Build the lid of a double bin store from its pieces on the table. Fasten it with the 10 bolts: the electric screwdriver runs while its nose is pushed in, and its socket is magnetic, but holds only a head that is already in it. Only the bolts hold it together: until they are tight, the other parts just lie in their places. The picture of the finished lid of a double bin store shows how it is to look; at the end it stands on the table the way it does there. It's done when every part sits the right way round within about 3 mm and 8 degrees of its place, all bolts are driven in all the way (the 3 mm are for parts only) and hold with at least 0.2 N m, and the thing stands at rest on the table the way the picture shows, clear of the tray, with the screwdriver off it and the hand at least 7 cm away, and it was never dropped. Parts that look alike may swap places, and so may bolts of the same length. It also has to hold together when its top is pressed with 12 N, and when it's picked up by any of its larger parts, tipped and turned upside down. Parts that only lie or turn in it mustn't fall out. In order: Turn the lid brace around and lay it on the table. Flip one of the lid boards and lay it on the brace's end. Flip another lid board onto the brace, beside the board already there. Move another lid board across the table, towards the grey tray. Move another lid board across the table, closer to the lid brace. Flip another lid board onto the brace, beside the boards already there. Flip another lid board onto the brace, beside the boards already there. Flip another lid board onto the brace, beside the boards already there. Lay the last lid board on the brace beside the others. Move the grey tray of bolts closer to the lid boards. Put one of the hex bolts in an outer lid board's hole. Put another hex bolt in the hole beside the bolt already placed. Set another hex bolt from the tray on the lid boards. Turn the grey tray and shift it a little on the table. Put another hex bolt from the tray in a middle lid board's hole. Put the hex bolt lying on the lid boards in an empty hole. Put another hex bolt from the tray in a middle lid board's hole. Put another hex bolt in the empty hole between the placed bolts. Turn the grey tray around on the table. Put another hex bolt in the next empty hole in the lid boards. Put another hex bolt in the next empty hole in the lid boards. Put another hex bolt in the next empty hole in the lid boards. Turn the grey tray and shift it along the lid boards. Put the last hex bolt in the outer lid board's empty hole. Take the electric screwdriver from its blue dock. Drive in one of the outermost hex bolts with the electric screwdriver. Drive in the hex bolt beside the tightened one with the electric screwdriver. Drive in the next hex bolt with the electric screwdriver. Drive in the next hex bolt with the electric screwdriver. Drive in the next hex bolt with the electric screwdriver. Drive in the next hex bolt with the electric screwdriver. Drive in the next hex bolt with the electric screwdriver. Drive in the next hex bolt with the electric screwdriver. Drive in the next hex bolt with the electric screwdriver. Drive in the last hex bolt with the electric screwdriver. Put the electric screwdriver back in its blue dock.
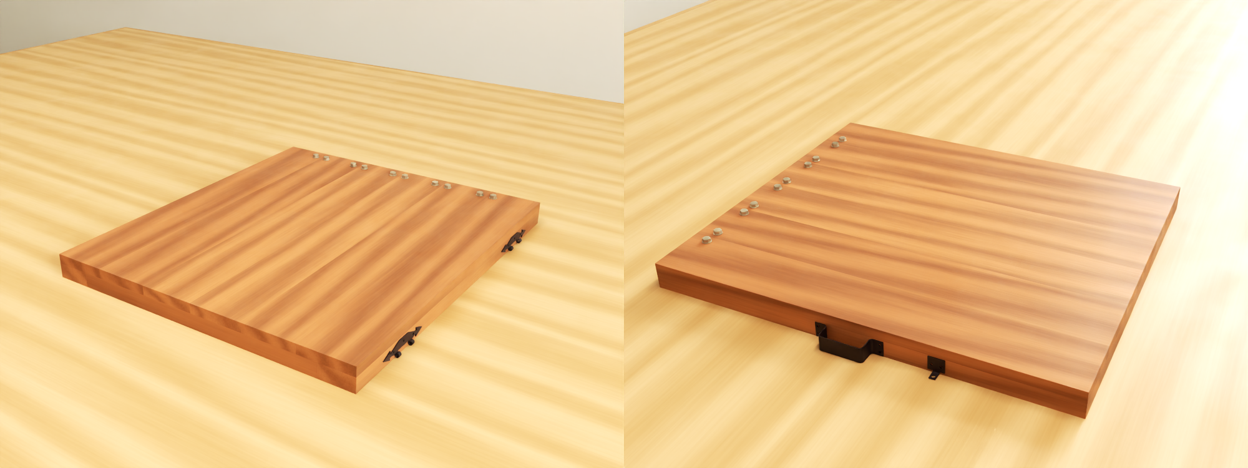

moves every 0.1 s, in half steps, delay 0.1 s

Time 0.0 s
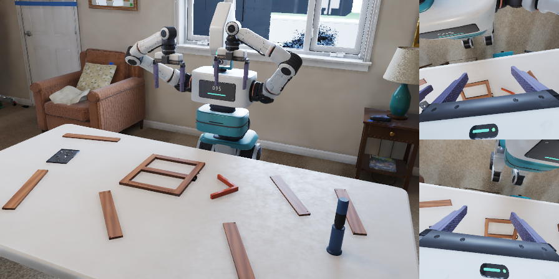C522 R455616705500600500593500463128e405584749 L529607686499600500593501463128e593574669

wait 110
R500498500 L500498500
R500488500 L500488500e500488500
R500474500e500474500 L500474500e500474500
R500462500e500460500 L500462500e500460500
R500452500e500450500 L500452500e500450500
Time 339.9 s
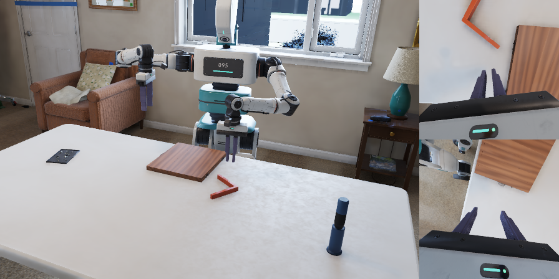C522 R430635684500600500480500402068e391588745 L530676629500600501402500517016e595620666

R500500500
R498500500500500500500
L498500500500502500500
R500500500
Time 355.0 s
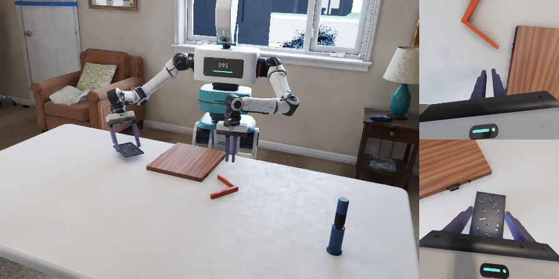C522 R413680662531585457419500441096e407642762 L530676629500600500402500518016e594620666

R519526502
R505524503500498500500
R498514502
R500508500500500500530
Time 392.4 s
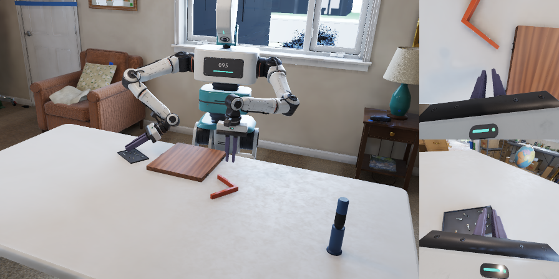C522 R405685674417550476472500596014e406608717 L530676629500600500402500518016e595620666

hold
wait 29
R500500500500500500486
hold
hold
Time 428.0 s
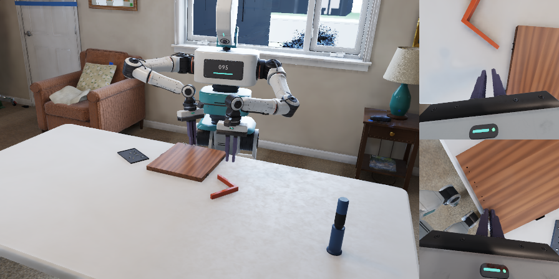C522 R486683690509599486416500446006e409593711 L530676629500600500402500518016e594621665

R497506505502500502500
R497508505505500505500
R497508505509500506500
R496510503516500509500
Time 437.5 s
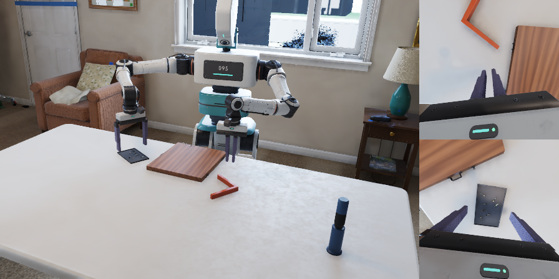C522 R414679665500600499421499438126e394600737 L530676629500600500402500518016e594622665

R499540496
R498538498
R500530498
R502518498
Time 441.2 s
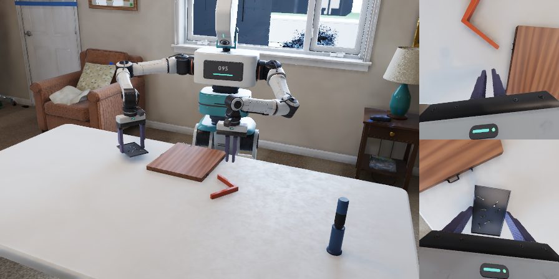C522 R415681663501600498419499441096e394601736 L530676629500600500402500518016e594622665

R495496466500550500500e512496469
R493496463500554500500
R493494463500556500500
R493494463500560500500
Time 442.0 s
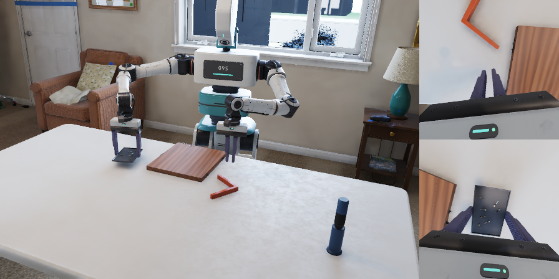C522 R411683647500600500403500523096e402603720 L530676629500600500402500518016e594622665

R497524484498522500500
R499528494
R500522498500502500500
R500510500
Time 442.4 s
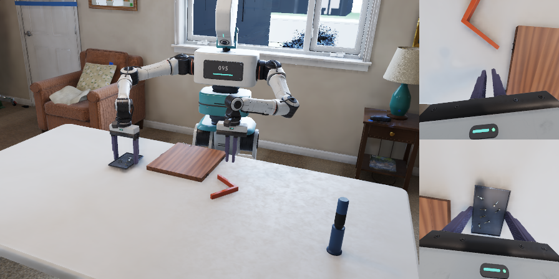C522 R411688644500600499407500537096e404605718 L530676629500600500402500518016e594622665

R500506500500500500530
hold
hold
hold
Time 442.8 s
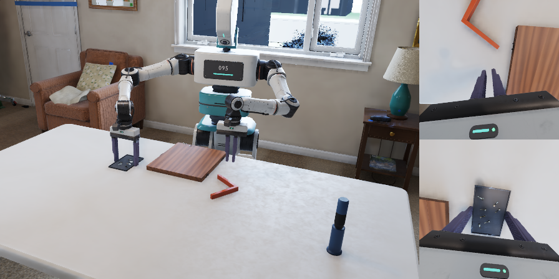C522 R411690644499600500407499537096e404606718 L530676629500600500402500518016e594622665

hold
hold
hold
hold
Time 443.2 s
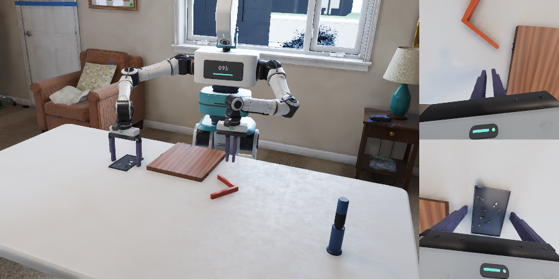C522 R411690644499600499407500537126e404606718 L530676629500600500402500518016e594622665

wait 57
R501498504 L506496501500504500500
R501488504 L517488505500512500500
R500470502498502500500 L533476512500528500500e539480501
R504452497497506505500 L553462520500544500500e564464502
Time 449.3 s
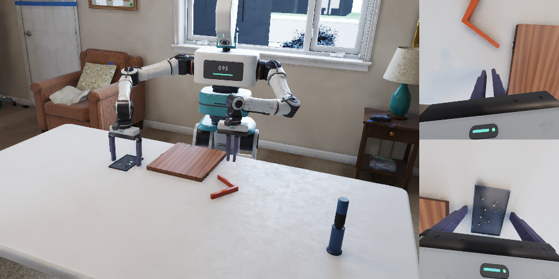C522 R411689644500600499407500537126e404606718 L532674629500600500402500522016e596621665

R507452484494512511460 L569452527500556500500e577454507
R512470465488524521460 L575448528500560500500e580450513
R515490450481534528460 L577444528502562500500e579446517
R514500446476540533500e531494459 L581444529502564498500e576446524
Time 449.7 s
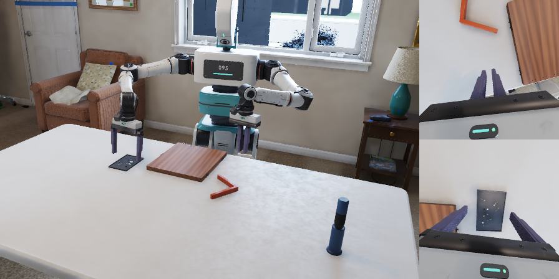C522 R412680641490599494412494547126e404601718 L545664634500600499418500558016e612612667

R515500452473542538460 L583442529502564500500
R518498468473544538460 L585442530502562500500
R519500484475544538460 L586444532502562498500e568458546
R518496499475544538460e552514455 L580444533502562498500
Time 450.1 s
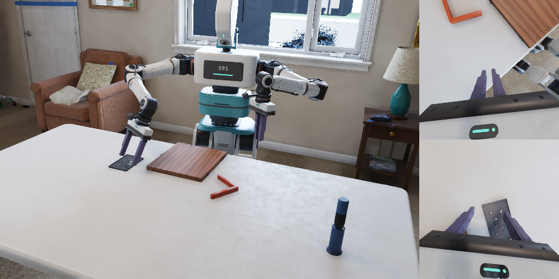C522 R416680631460590484435484574086e412601708 L564652641499600499455501589016e629603674

R523496514473544538460 L576444532502562500500
R530506531475544538467 L571444531502560500500
R533506544475544538500 L560450527502552500500
R535510554474542536500e568534464 L544466518502538498500
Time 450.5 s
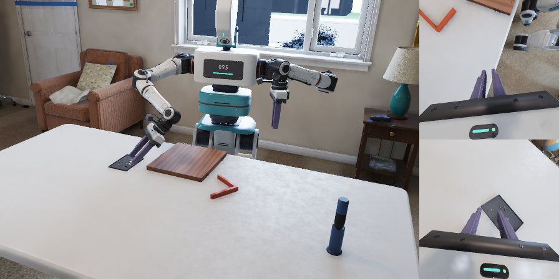C522 R422680635428569488472488595046e428608697 L582638649499600499506501600016e644596687

R530510551477536531500e567522469 L526480509502522498500e513488516
R524504538486526523500 L511492504
R515502526492516514500e536508487 L502498502500502500500
R506504511497508505500
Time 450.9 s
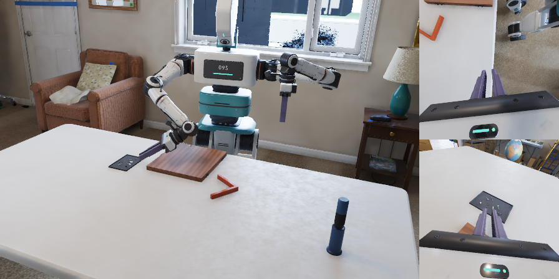C522 R428681644415552497495498600014e438611692 L587634650500600499520501598016e646594689

hold
hold
hold
hold
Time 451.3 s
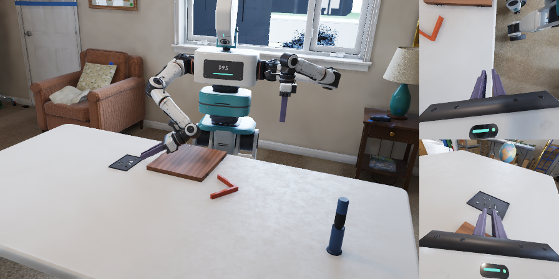C522 R429681645413550499499500600014e440612691 L587634651500600499520501598016e646594689

R500500500
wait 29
R492500502
R482502501
R468506502
R456508503
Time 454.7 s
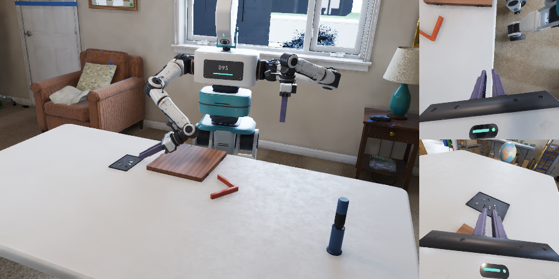C522 R426682645413550499499500600014e438611692 L587634651500600499520501598016e646594689

R454510503
R460510504
R474514501
R485516499
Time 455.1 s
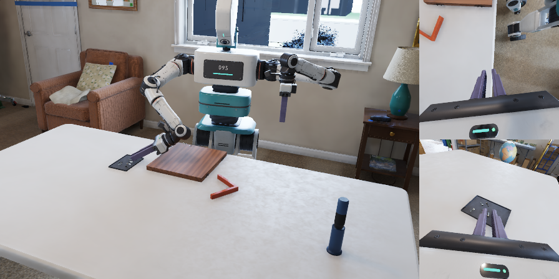C522 R416685646413550499499500600014e432612695 L587634651500600499520501598016e646594689

R494514499
R500510500
R500506500
hold
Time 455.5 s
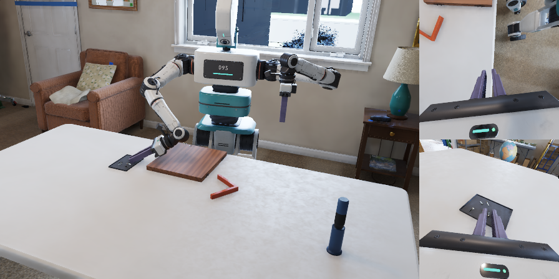C522 R416687646413550499499500600014e433613695 L587634651500600499520501598016e646594689

R500502500
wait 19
R500502500500500500486
hold
hold
hold
hold
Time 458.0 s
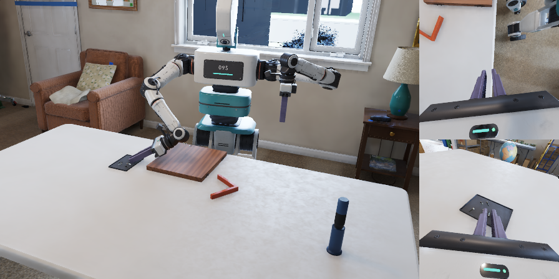C522 R416687646413549499498500600006e433613695 L587634651500600499520501598016e646594689

hold
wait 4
R500496500
R500486500
R504474501502496498500
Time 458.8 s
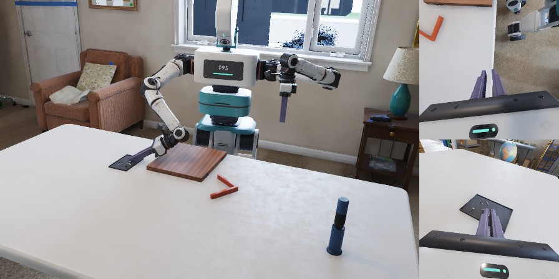C522 R416686646413550499498500600006e433613695 L587634650500600499520501598016e646594689

R516464507506488497500
R529466515513476493500
R545480522518462490500
R556492526524452489500
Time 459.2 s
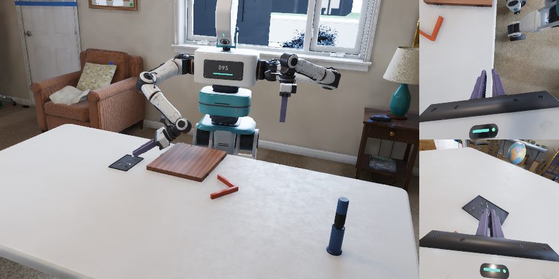C522 R421679648416554490484494598006e428607696 L587634650500600499520501598016e646594689

R563498529526448487500
R567500530528446486500e474466515
R570498535528446486500
R571496539528446486500
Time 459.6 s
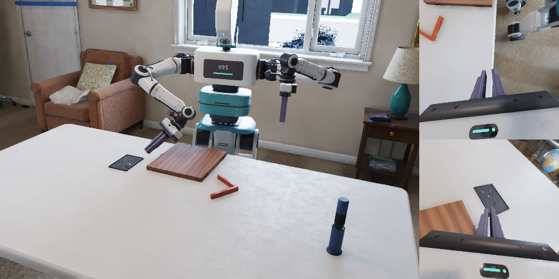C522 R437678656433567467440478577006e420598701 L587634651500600499520501598016e646593689

R573498541528446484500
R573496541526448485500
R569494540526450487500e483470518
R567496540526450487500 Le498504498
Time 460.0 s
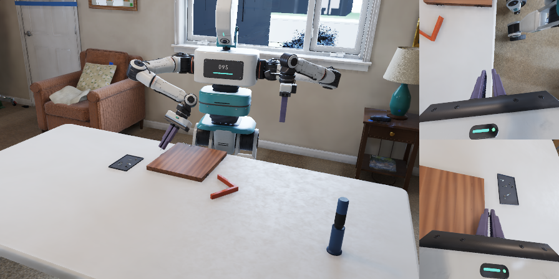C522 R451677664454579460415474546006e416594704 L587634651500600499520501598016e646594689

R569494542526448487500
R572492543526446485500
R574496545528444484500
R576496546528444484500
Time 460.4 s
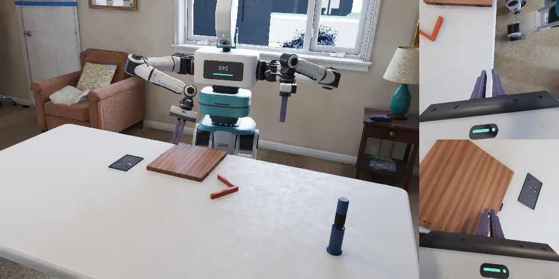C522 R469676675482591464402480497006e411587709 L587634651500600499520501598016e646594689

R575496549528446484500
R570498545526448487500e500486502
R563498543524452487500
R550504535520460488500
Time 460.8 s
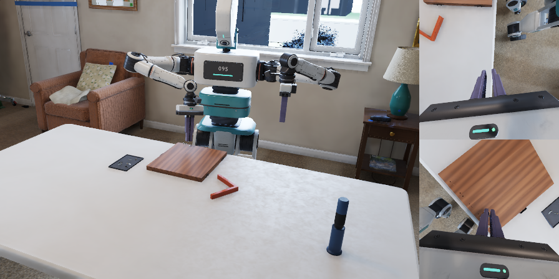C522 R483675684501597477408492461006e411585709 L587635651500600499520501598016e646595689

R530516521513476491500
R512524510506488497500
R503520504
R500514500
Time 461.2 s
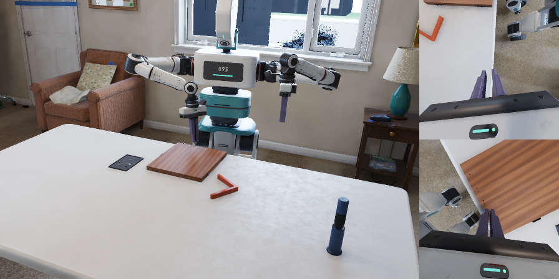C522 R488679688509599486416500445006e412587708 L587634650500600499520501598016e645595689

hold
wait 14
R500502500
R498506500
R498508500
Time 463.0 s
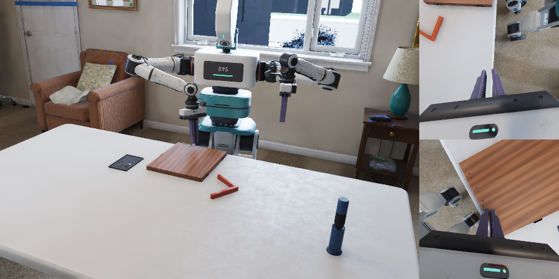C522 R488680688509599486416499446006e412588708 L587634651500600499520501598016e646595689

R498508500
R496510501
R496510503
R498508502
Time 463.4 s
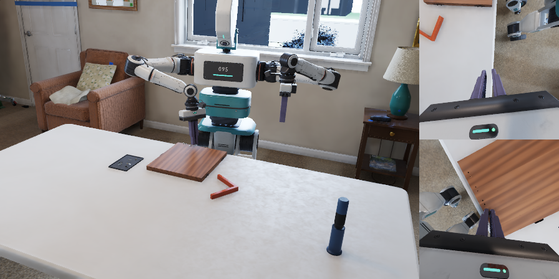C522 R488682688509599486416499446006e412590708 L587634651500600499520501598016e646595689

R497510505
hold
R495508507
R495508507505500503500
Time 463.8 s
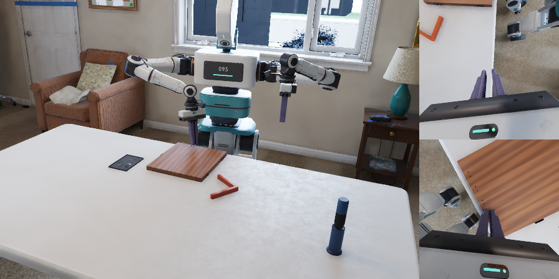C522 R488682688509598485416499446006e412590708 L587634651500600499520501598016e646595689

R499504504509500504500
R499506504516500509500
R498508502521500512500
R498508502523500516500
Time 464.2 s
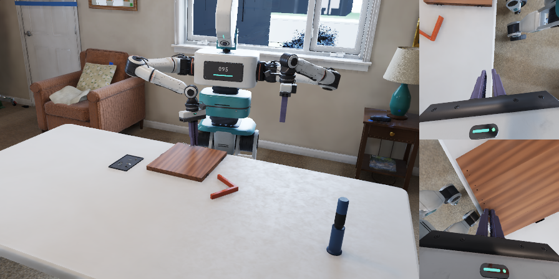C522 R487683688506599491416500446006e414589706 L587634651500600499520501598016e646595689

R500508502526500517500
R500508502525500515500
R500506502523500516500
R500504500521500514500
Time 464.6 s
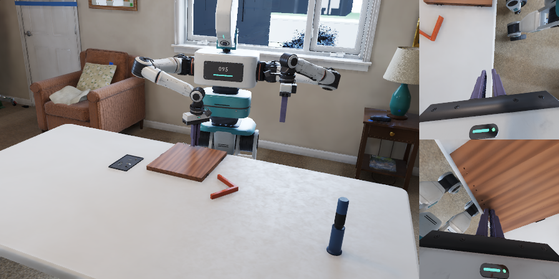C522 R488683688494599510416500446006e424589698 L587634650500600499520501598016e645595689

R502504500519500513500
R502502500514500509500
R500504502507500505500
R500506502502500502500
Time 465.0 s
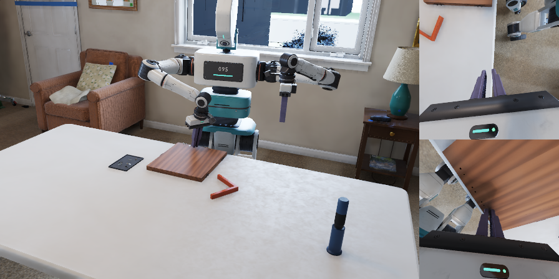C522 R488684687484596524416500446006e432591693 L587634650500600499520501598016e645595689

R500506502
R500506502
R500506502502500500500
hold
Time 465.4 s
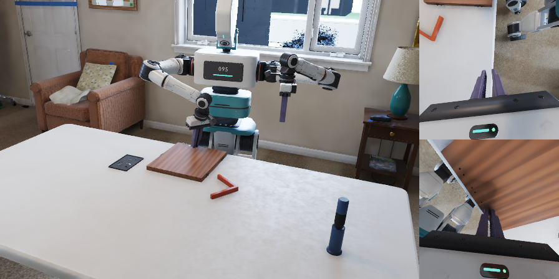C522 R488684687484595525416500446006e433592693 L587634651500600499520501598016e645595689

hold
Re472610516
hold
hold
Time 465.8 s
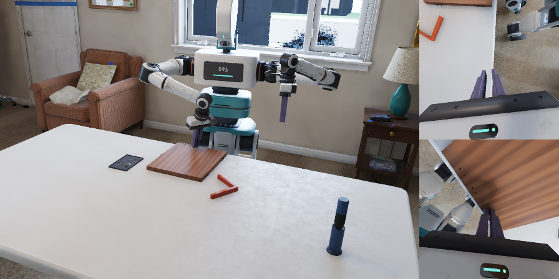C522 R488684687484595525416500446006e429605695 L587635651500600499520501598016e645597689

hold
hold
hold
hold
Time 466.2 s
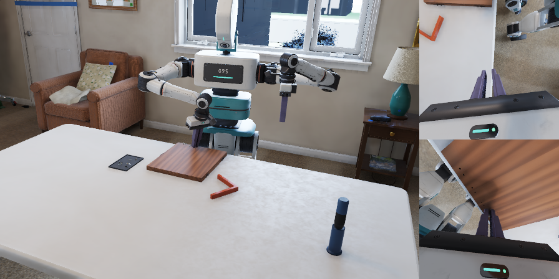C522 R488684687484595525416500446006e429605695 L587634651500600499520501598016e645597688

hold
hold
hold
hold
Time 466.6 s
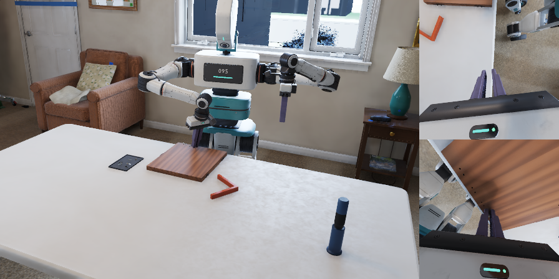C522 R488684687484595525416500446006e429605695 L587634651500600499520501598016e645597688

hold
hold
hold
hold
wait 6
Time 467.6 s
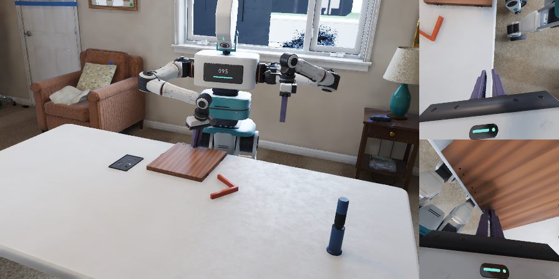C522 R488684687484595525416500446006e429605695 L587634651500600499520501598016e645597688

hold
hold
hold
hold
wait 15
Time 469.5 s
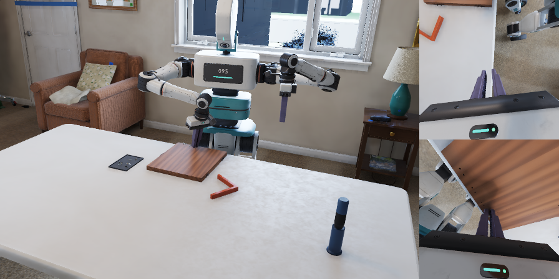C522 R488684687484595525416500446006e429605695 L587634651500600499520501598016e645597688

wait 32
R500506500500500500514
R500506500500500500505
hold
hold
